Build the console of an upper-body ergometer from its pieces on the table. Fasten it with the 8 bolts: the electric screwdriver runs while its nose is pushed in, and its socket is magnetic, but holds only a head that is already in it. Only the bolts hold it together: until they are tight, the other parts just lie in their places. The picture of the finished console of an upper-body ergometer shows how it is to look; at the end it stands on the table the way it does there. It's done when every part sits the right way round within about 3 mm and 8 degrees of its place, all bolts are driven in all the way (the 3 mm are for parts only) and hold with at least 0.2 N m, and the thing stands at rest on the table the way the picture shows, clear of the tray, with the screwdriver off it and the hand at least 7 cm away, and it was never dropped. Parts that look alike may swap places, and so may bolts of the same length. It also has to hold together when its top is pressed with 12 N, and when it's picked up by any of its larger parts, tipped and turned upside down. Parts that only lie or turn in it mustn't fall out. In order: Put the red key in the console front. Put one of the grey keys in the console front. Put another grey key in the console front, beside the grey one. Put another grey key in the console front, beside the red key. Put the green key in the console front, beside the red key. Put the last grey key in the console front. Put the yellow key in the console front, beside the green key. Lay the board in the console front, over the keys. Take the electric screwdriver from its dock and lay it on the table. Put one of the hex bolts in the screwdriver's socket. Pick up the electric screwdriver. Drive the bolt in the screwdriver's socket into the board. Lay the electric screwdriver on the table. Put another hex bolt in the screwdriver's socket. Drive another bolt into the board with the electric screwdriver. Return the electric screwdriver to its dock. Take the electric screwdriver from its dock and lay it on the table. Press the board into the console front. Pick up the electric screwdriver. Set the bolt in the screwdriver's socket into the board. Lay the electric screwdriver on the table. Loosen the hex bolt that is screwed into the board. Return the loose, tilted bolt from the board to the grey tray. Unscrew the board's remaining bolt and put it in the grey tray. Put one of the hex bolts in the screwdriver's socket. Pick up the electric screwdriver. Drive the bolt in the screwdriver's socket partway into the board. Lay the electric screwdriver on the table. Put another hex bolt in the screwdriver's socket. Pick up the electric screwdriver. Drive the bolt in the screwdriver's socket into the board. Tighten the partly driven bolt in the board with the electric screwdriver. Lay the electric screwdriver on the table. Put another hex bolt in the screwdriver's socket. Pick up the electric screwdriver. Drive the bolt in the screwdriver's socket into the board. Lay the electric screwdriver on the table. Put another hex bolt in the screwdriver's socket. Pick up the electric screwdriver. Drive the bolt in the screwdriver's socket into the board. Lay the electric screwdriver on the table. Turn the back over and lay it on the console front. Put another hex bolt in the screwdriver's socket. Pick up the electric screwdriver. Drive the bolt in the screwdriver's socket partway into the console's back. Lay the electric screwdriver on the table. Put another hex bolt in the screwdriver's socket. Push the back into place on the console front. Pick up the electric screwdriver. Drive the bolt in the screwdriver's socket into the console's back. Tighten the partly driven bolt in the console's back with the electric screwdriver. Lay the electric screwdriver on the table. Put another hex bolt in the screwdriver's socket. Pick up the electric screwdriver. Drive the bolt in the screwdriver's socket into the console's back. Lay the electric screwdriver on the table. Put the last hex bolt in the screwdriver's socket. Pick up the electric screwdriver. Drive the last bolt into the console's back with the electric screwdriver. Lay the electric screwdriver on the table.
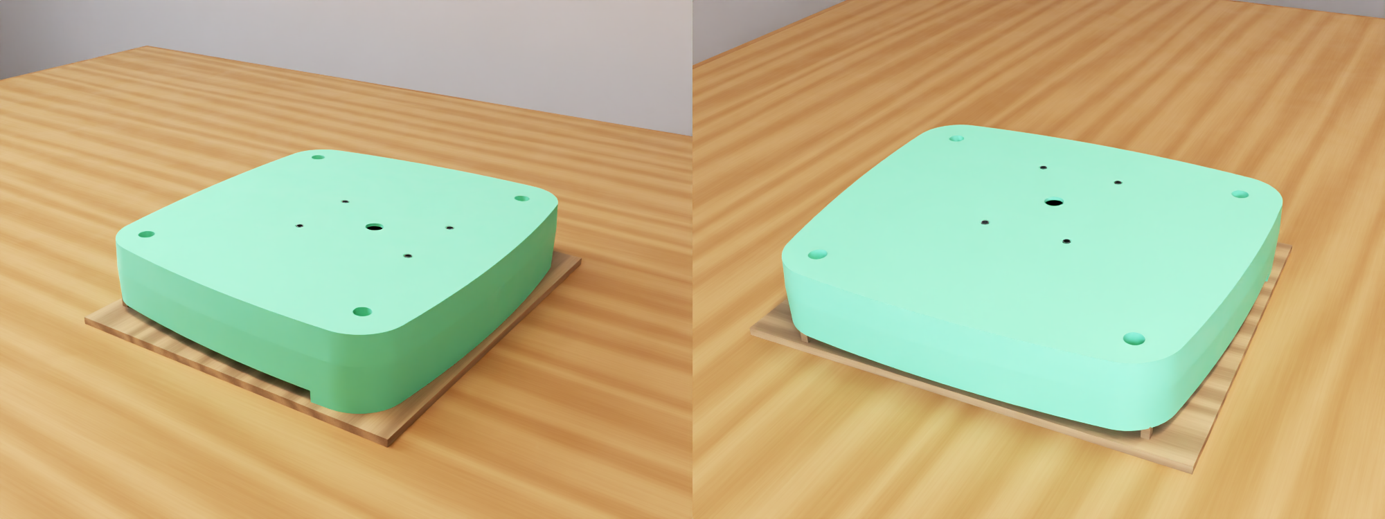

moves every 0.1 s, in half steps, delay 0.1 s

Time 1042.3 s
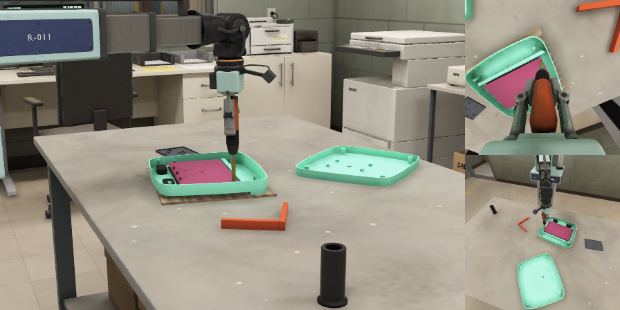C513 R498578639502600499482499402030e477519623

hold
hold
hold
hold
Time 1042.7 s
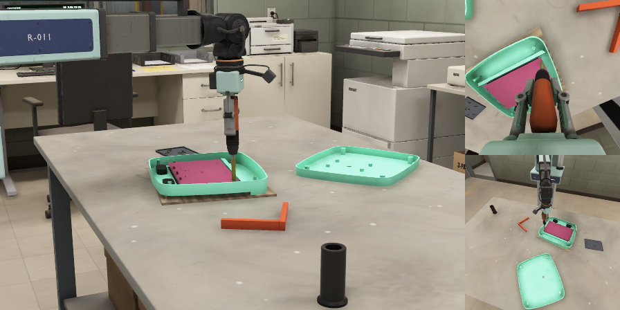C513 R498578639502600499482499402030e477519623

hold
hold
hold
hold
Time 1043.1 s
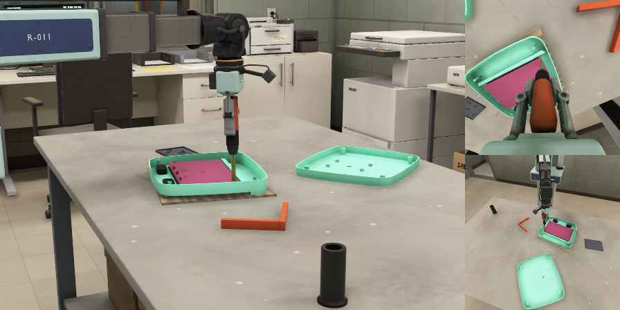C513 R498578639502600499482499402030e477519623

hold
hold
hold
hold
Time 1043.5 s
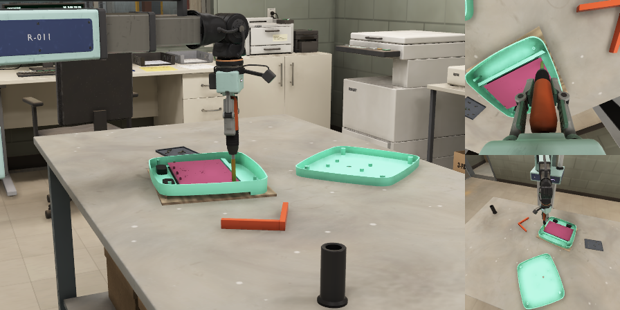C513 R498578639502600499482499402030e477519623

hold
hold
hold
hold
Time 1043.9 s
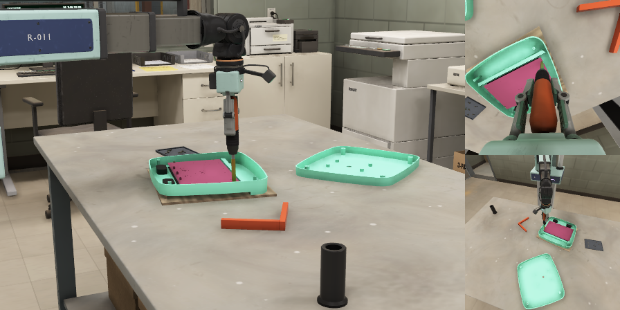C513 R498578639502600499482499402030e477519623

hold
hold
hold
R504504500
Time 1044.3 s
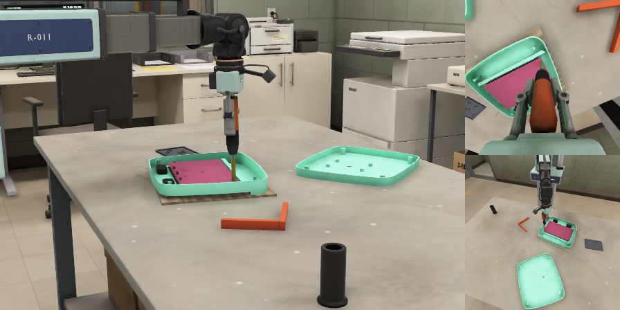C513 R498578639502600499482499402030e478519623

hold
hold
hold
hold
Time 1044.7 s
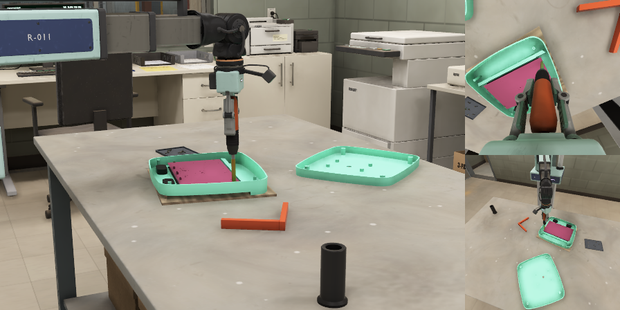C513 R498578639502600499482499402030e477519623

hold
hold
hold
hold
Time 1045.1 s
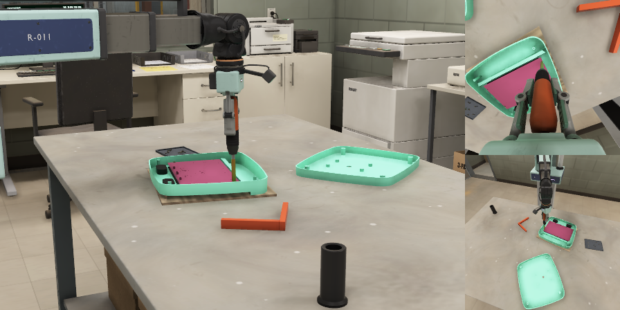C513 R498578639502600499482499402030e477519623

hold
hold
hold
hold
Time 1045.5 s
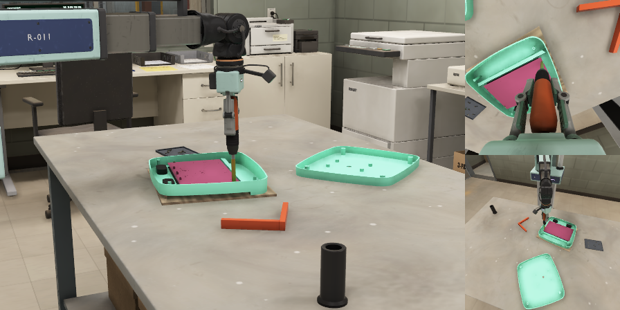C513 R498578639502600499482499402030e477519623

hold
hold
hold
hold
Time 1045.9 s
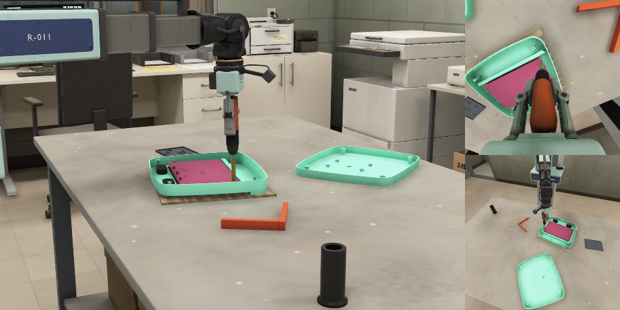C513 R498578639502600499482499402030e477519623

hold
hold
hold
hold
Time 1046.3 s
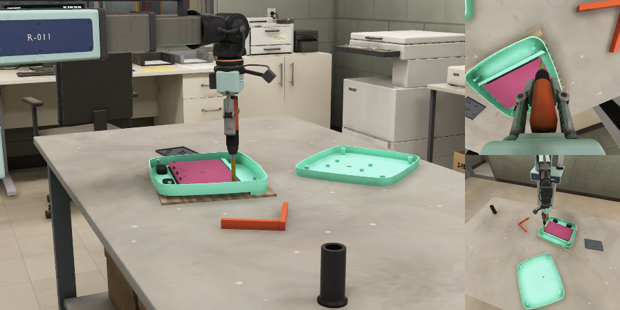C513 R498578639502600499482499402030e477519623

hold
hold
hold
hold
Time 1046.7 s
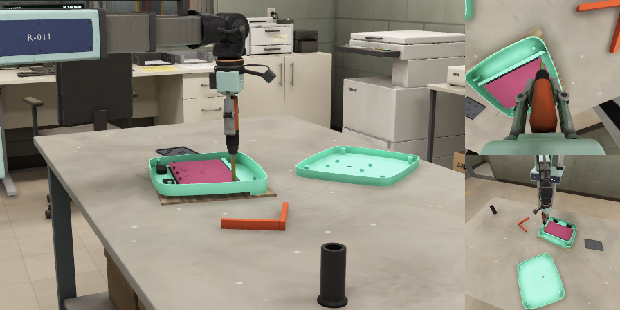C513 R498578639502600499482499402030e478519623

R504504500501504502500
R505510502500518504500
R505514502500532506500
R505516502498540507500
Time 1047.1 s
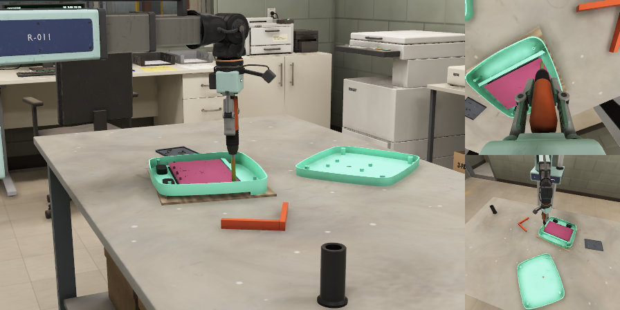C513 R498578639502600499480500402030e477519623

R505516502500544504500
R505518502500544504500
R506520504500544504500
R506520504500544504500
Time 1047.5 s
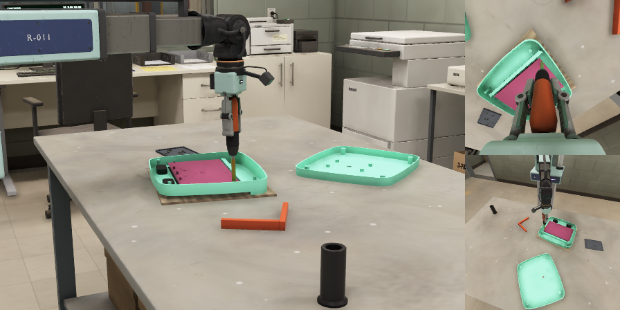C513 R498579639501600499457499410030e478519623

R507520506500544504500
R508520505500544504500
R508522505501544504500
R507522506501544502500
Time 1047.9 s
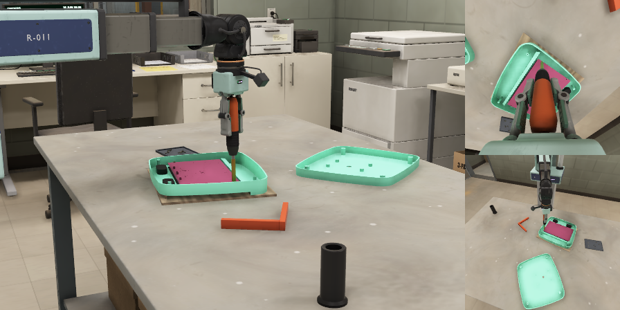C513 R499579639500600499435499424030e478520623

R505522507501544502500
R506522509498544501500
R506520509498544501500
R504520509497544499500
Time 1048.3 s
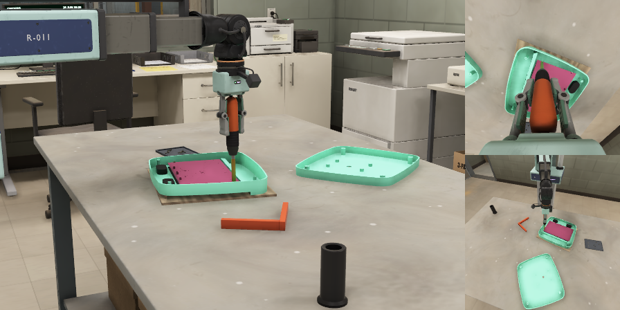C513 R499579638500600498418499443030e478520624

R504522509497544499500
R504522509499544496500
R502522510499544496500
R502522510497544497500
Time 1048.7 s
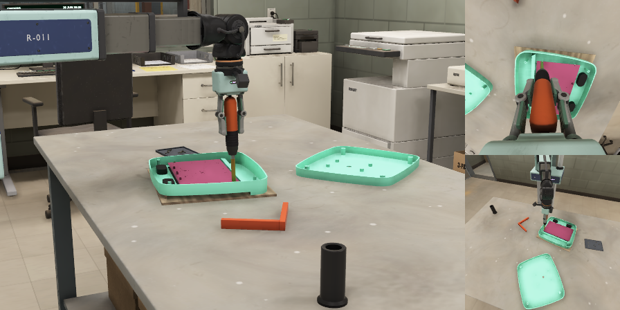C513 R498579639501600498406500466030e477520625

R503522512497544497500
R503522512497544497500
R503522512496546495500
R503522512496544495500
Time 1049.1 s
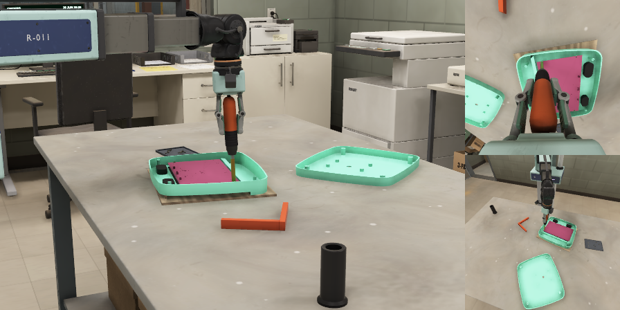C513 R498579639502600497400502491030e476520625

R501522513495544493500
R501522514495544493500
R501522514493544494500
R502522516493544494500
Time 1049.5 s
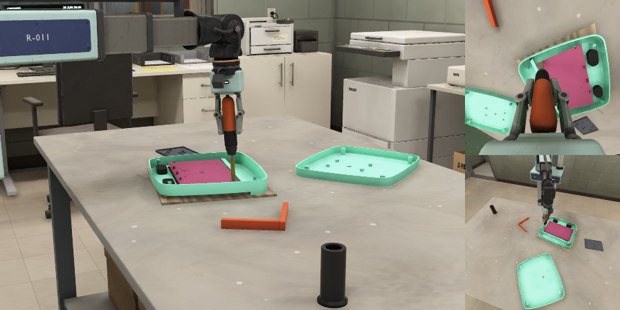C513 R497579639503600497402503517029e475520626

R500522515493544492500
R500522517493544492500
R500522517493544492500
R500522517493544492500
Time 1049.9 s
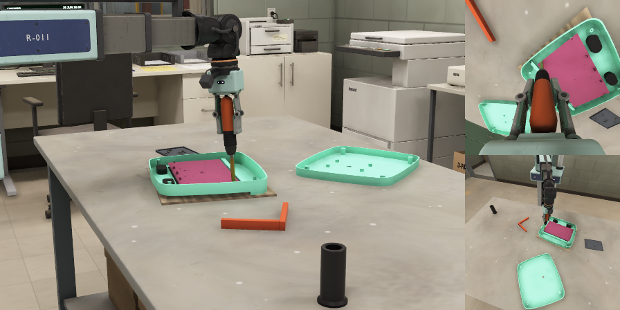C513 R496579639505600497409506542030e474520627

R501522519492544490500
R501522519490544491500
R501522519490542491500
R501522519491530493500
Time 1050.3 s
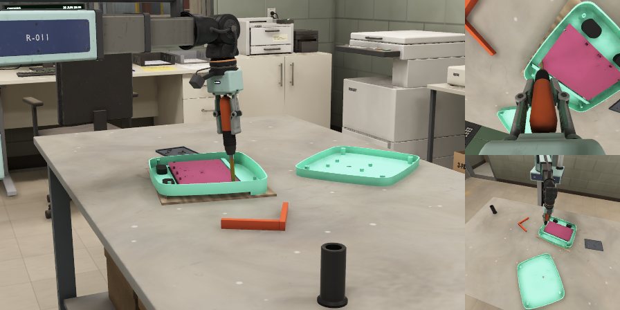C513 R496579639506600496423507564030e473520627

R501522519489516494500
hold
hold
hold
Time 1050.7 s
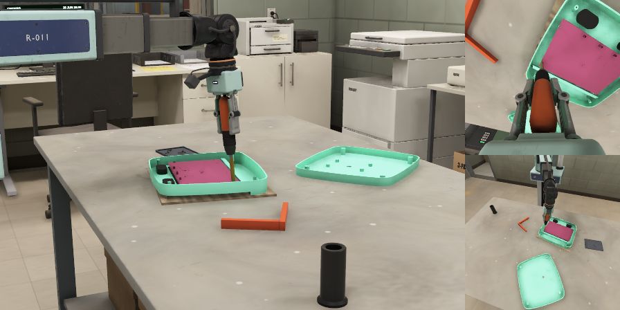C513 R496579639507600496432507573030e473520628

hold
hold
hold
hold
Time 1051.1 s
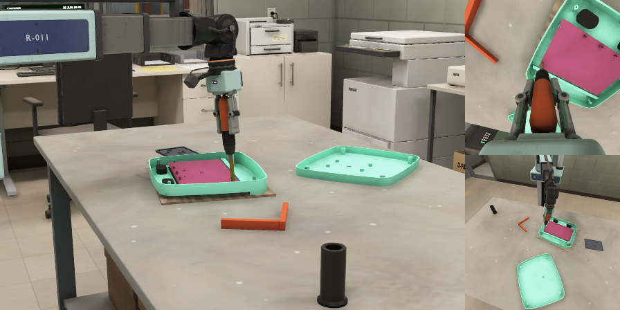C513 R495579640507600495433509573030e472520629

hold
hold
hold
hold
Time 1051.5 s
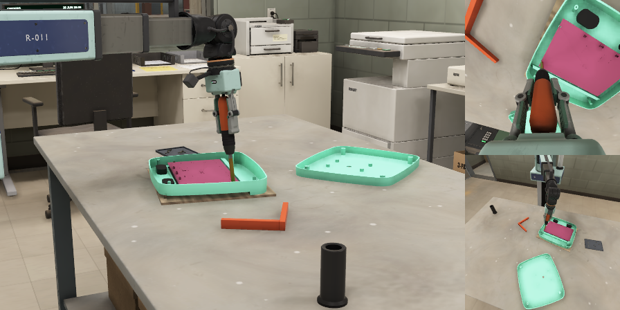C513 R495579640507599493433510573030e472520630

hold
R506522509
hold
hold
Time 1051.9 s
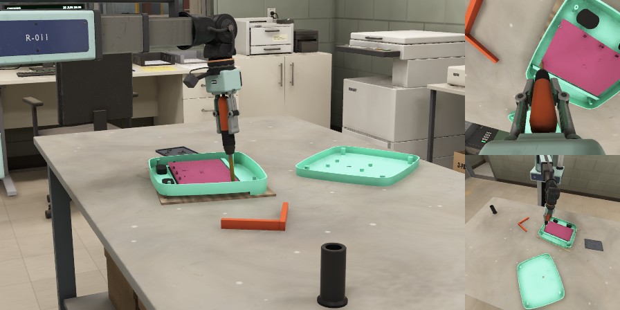C513 R495579640507599493432510573030e472520630

hold
hold
hold
hold
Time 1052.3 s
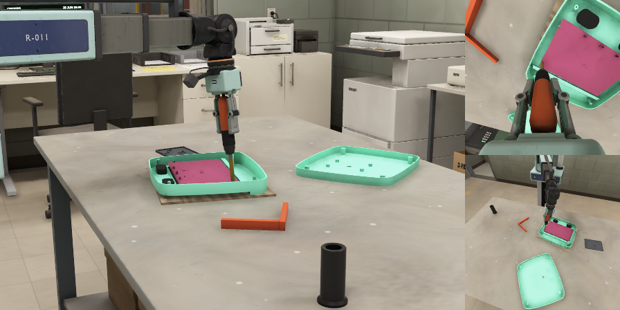C513 R495579640507599493433510573030e472520630

hold
hold
hold
hold
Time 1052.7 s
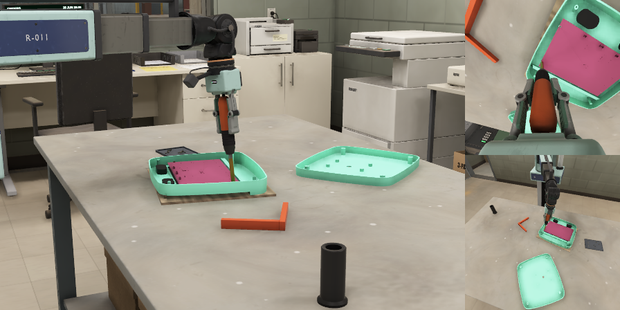C513 R495579640507599493433510573030e472520630

hold
hold
hold
hold
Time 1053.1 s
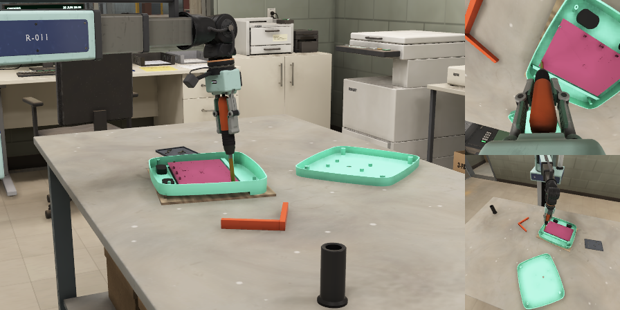C513 R495579640507600493433510573030e472520630

hold
hold
hold
hold
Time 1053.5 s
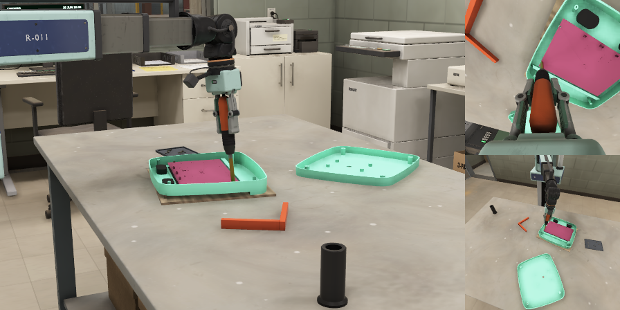C513 R495579640507600493433510573030e472520630

hold
hold
hold
hold
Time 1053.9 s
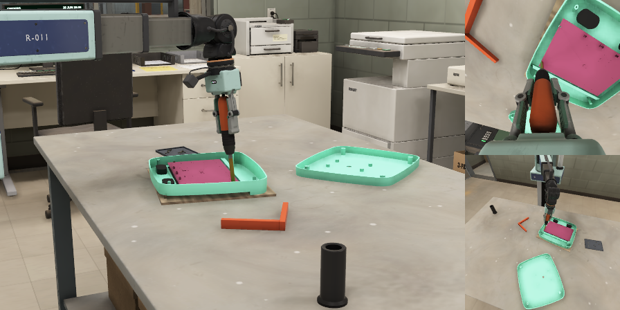C513 R495579640508599493433510573030e472520630

hold
hold
hold
hold
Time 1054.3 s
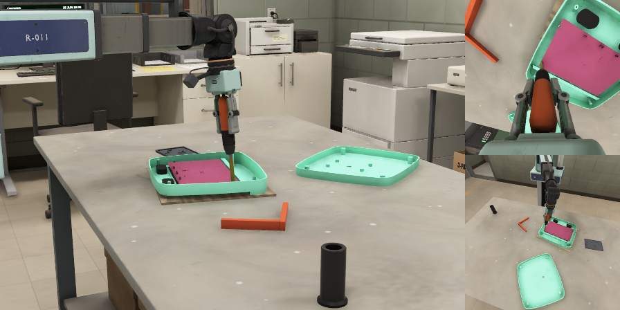C513 R495579640508599493433510573030e472520630

hold
hold
hold
hold
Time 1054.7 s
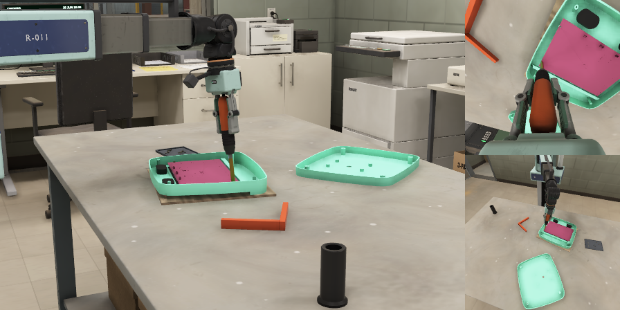C513 R495579640507600493433510573030e472520630

hold
hold
hold
hold
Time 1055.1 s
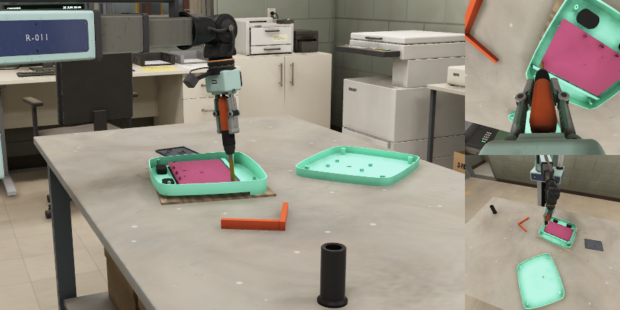C513 R495579640508599493433510573030e472520630

hold
hold
hold
hold
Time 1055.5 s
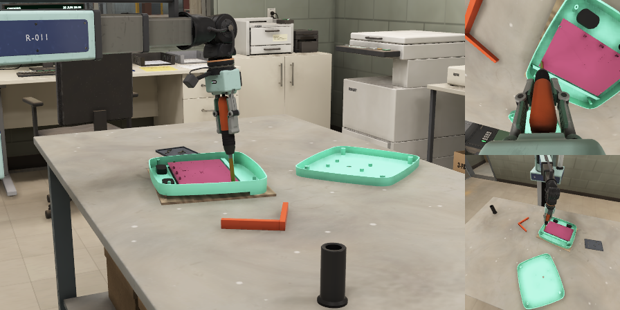C513 R495579640508599493433510573030e472520630

hold
hold
hold
hold
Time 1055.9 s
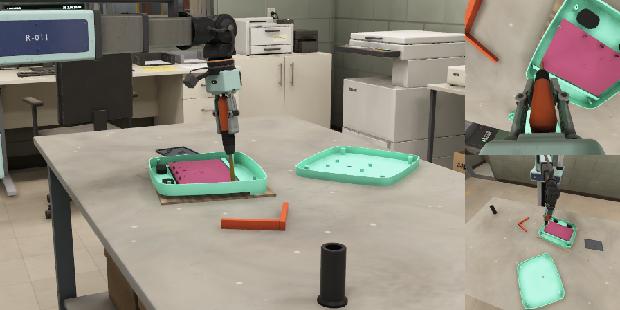C513 R495579640508599493433510573030e472520630

hold
hold
R506522509496498500500
R507522508496494500500
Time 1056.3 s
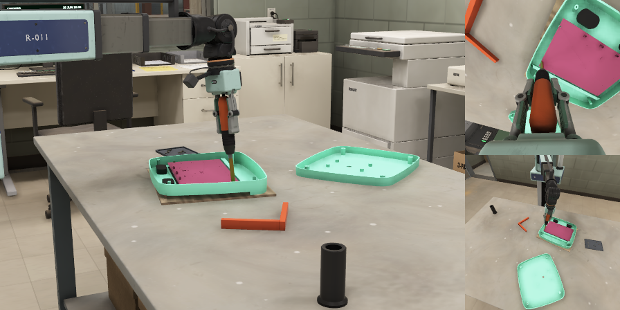C513 R495579640508599493433510573030e472520630

R509522507494488502500
R511522506495482504500
R513522506497478503500
R513522506498476505500
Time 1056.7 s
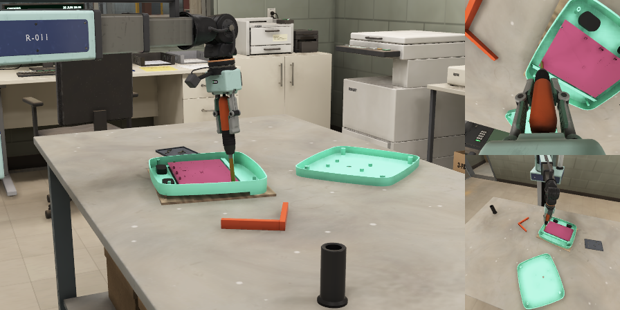C513 R495579640507600494428509569030e473520630

R516522507498474505500
R517522506498472507500
R517522504500468506500
R519524505500468506500
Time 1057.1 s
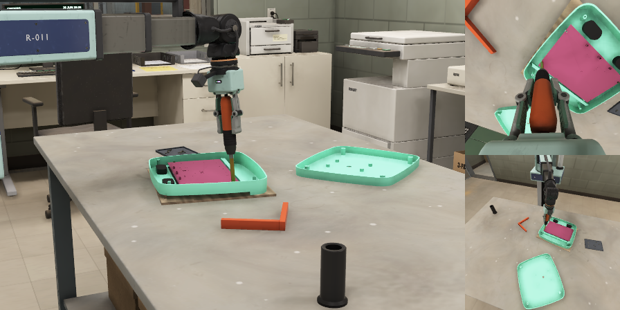C513 R496579640504600495418507557030e475520629

R517522504501466504500
R519522505501466504500
R520524507500466506500
R522522506502466506500
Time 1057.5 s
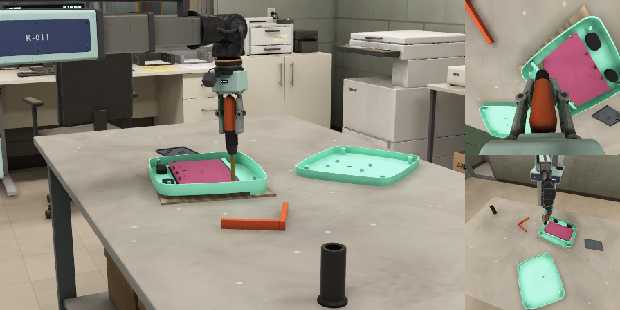C513 R498579639501600497408502540030e478520627

R522522506502466506500
R522524506502466506500
R524524506502466506500
R524522506502468506500
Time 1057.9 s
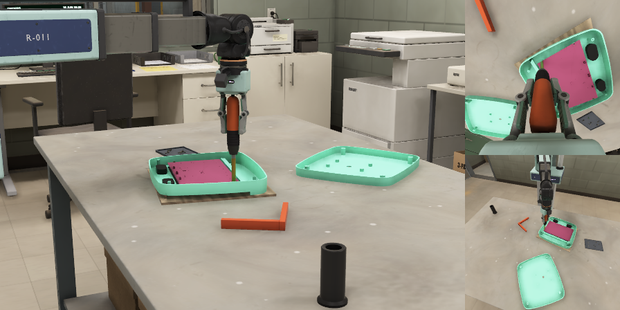C513 R499579639497600498402497521030e481520626

R524522506503468507500
R524522506503470507500
R524524506502472506500
R524524506502474506500
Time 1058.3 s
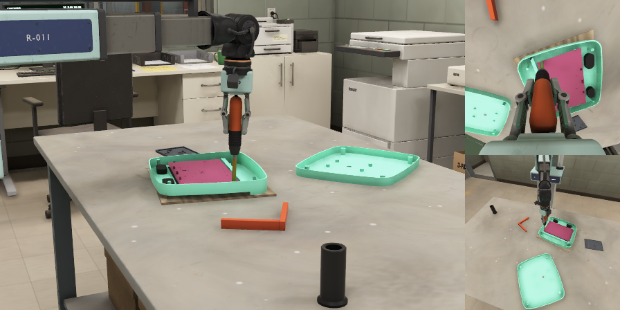C513 R500579638493600499400494502030e484520625

R524524506500476506500
R524524506500478506500
R522524506500484504500
hold
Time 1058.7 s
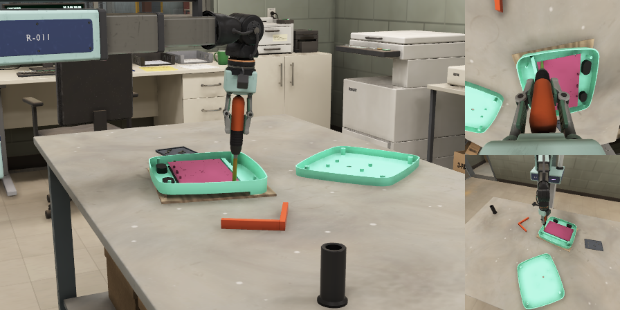C513 R502579638491600499401491488030e486520625

hold
R517524506
R519522505
hold
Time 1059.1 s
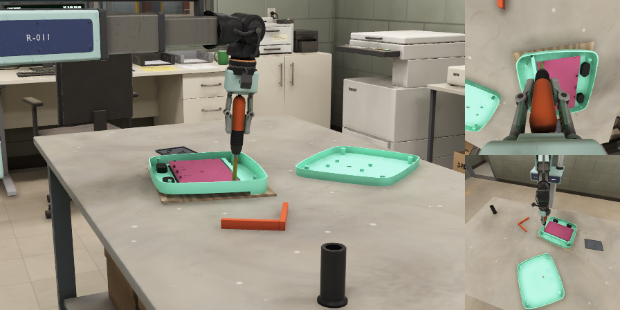C513 R502579638490600499402490484030e487520625

R517524506
R517524506
hold
hold
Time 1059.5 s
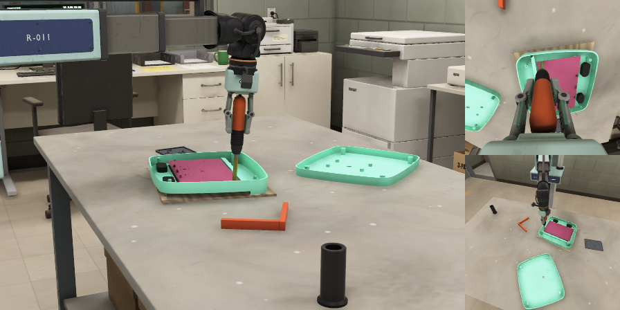C513 R502579638490600499402490484030e487520625

hold
R517522506
hold
hold
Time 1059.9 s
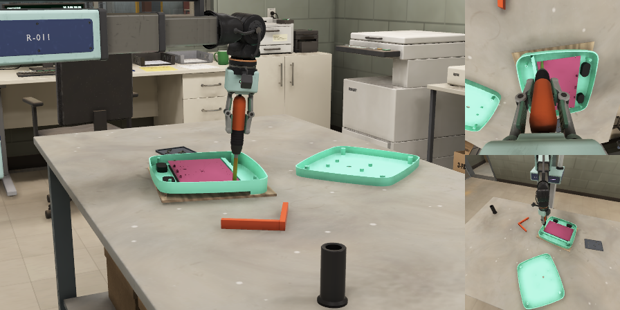C513 R502579638490600499402490484030e487520625

hold
hold
hold
hold
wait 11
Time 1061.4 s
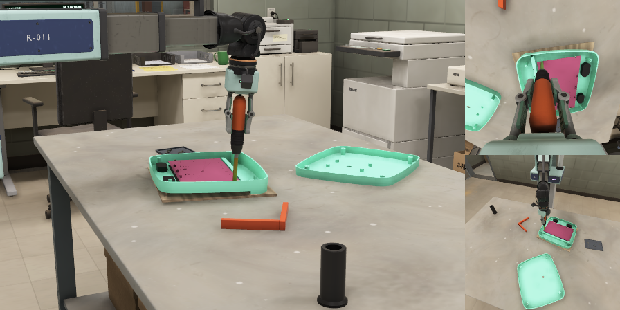C513 R502579638490600499402490484030e487519625

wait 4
R517522506499498503500
R516524509499492503500
R516524509497484503500
R517524511496476501500
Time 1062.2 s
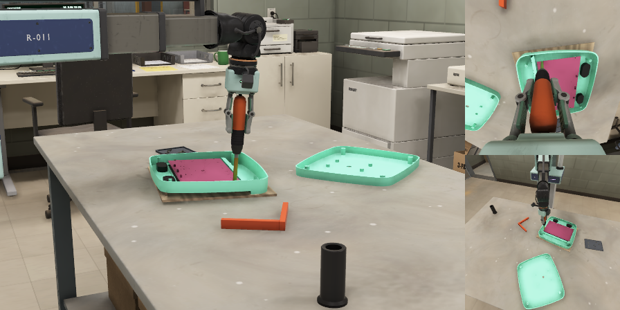C513 R502579638490600499402490482030e487519625

R517522511496470501500
R518524512497464503500
R518524512495462504500
R517524515494460502500
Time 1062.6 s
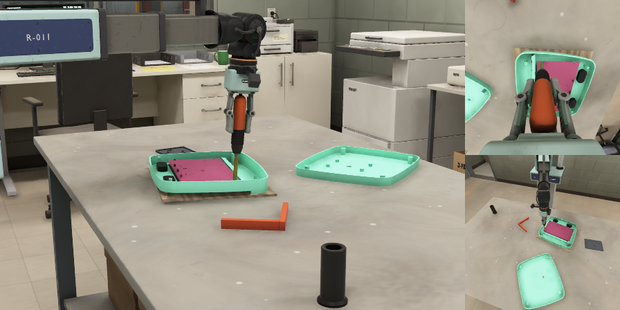C513 R502578639490599497407490464030e487519626

R517524515494458502500
R517524515494458502500
R518524514494460502500
R518524514494462502500
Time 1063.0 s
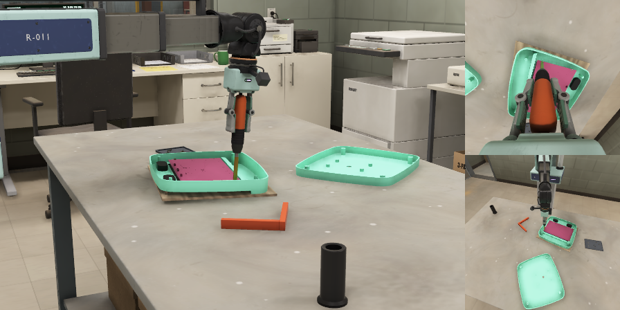C513 R502578641491599494418489443030e488519629

R518524514494464500500
R518526514496468500500
R518524514496472500500
R518524514496482500500
